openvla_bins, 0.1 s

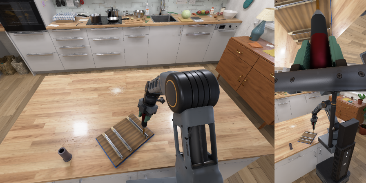R 40 143 755, -20 82 53, 66 51 -55, 35. Base. Camera 829, 0 -73 -68

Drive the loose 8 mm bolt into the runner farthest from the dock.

128 128 128 128 128 128 1 128 128 128
